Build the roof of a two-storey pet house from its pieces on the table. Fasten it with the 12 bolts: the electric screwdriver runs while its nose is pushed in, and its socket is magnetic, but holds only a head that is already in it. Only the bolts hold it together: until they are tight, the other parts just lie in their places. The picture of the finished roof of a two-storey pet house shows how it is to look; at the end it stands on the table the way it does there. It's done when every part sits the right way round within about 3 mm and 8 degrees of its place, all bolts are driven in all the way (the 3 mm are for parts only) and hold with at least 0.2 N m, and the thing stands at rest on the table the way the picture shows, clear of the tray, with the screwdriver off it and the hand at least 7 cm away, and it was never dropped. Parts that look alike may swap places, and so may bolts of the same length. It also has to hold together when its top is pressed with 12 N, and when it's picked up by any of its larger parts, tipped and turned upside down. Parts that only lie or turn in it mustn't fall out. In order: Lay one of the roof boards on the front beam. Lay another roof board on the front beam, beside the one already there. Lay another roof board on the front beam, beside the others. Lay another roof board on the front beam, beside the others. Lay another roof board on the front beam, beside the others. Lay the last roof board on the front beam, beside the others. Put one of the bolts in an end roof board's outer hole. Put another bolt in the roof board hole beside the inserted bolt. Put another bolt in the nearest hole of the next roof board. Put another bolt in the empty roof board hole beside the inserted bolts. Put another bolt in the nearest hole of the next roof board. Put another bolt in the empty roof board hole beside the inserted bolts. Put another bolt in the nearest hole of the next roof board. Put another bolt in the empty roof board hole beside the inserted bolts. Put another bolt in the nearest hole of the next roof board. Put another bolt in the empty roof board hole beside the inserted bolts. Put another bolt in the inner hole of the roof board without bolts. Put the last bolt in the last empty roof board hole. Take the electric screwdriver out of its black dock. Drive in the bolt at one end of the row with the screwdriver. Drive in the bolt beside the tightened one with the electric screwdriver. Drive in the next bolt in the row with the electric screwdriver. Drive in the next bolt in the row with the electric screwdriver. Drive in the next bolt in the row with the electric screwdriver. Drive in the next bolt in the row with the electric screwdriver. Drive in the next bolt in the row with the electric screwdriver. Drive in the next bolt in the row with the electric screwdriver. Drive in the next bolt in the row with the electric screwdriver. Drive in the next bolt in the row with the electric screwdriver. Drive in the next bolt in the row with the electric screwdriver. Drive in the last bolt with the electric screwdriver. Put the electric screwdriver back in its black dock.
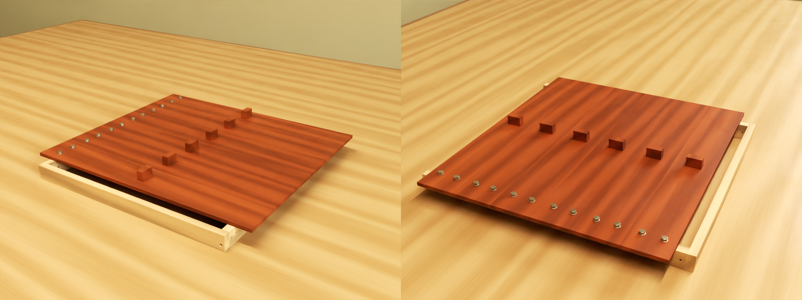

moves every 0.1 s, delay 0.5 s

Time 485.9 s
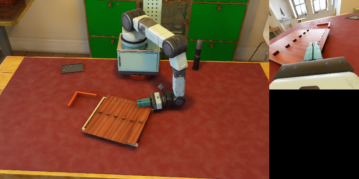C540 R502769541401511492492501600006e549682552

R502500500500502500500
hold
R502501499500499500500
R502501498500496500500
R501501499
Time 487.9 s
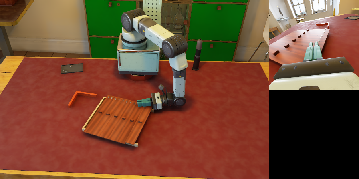C540 R502769541401512494494500600006e549682552

hold
hold
hold
hold
hold
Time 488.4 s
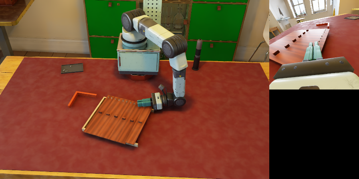C540 R502769541401512494494500600006e549682552

hold
hold
hold
hold
hold
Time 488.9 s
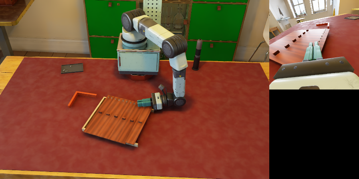C540 R502769541401512494494500600006e549682552

hold
hold
hold
hold
hold
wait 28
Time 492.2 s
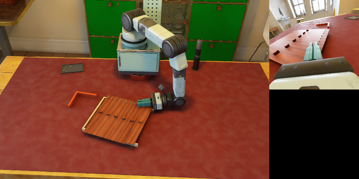C540 R502769541401512494494500600006e549682552

hold
hold
hold
hold
hold
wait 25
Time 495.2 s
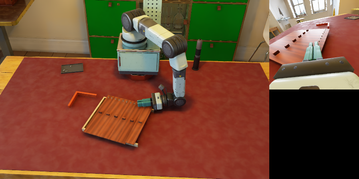C540 R502769541401512494494500600006e549682552

hold
hold
hold
hold
hold
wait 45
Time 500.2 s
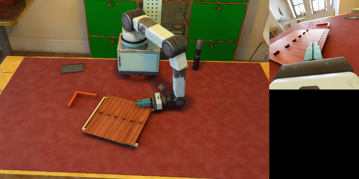C540 R502769541401512494494501600006e549682552

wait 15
R501500500500499500500
R501500500500498500500
hold
hold
hold
hold
hold
R501499500
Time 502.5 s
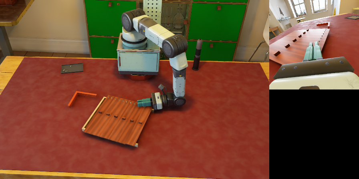C540 R502769541401512493493501600006e549682552

R500499500
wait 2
R500499499
hold
R500500500500500500514
R500500500500500500506
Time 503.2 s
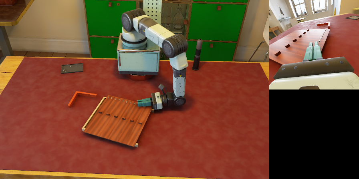C540 R503769541401512492492501600006e549682552

hold
hold
hold
hold
hold
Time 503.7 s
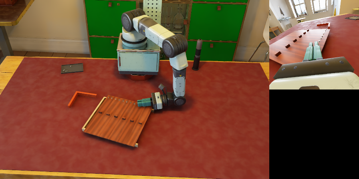C540 R502769541401512492492500600011e549682552

hold
hold
hold
hold
hold
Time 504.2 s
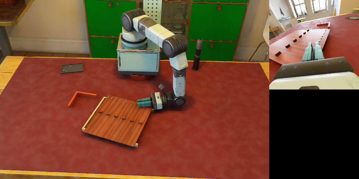C540 R502769541401512492492500600012e549682552

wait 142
R500495500500500500514
R499485500
R493474501500501499500
R483467505500503498500
R470469510500506496500
R459477515500509493500
R452487519499513489500
R451495522498516487500
R450501524498518486500e445472489
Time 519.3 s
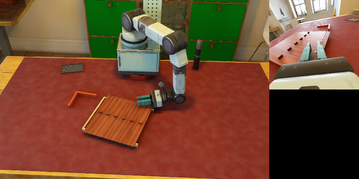C540 R501763541401512493493500600026e548675552

R450504525497519485500
R450505527495520484500
R454506527494520485500
R457506528493519485500
R457505530492519486500
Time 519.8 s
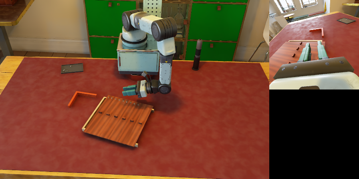C540 R480753549405528511512501599026e531655548

R458505531491519486500
R459506532490519487500
R461506535489519488500
R464506537489519488500
R463505538488520489500
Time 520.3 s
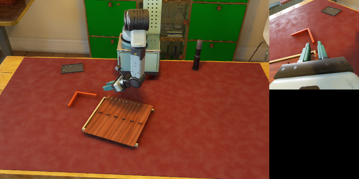C540 R454755563425554538546502589026e500642547

R464504537487519491500
R465504538486519492500
R465504540486519492500
R466504541485519493500
R468504541484519495500
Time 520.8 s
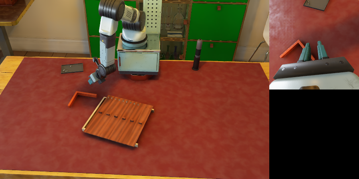C540 R435758579453575547572502569026e470633558

R471504540485519496500
R471505542484520497500
R472506545484519498500
R473506545485517499500
R474507546487515500500
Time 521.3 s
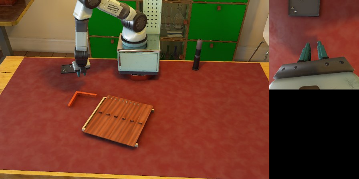C540 R413761601485592535594502535026e441627584

R477509545490512500500
R481512542494508500500
R485514534496505501500
R490515523
R495515513
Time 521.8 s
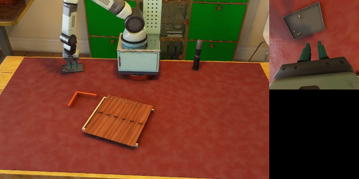C540 R398763623498599511600502501026e425628627

R499511505500501500500
R500505501
hold
hold
hold
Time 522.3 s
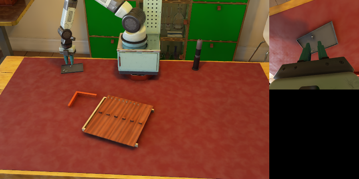C540 R389769641498600500599502488026e423637653

hold
hold
hold
hold
hold
hold
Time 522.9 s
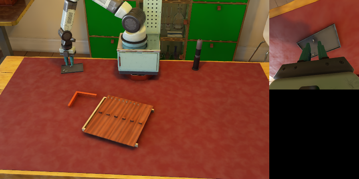C540 R388773644498600500599502487026e421640654

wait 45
R500500500500500500484
R500501501
R500503501
R500505501500501500500
R500506502
R501507502500502500500
R501508502
R501507501
R500506500
R499504500
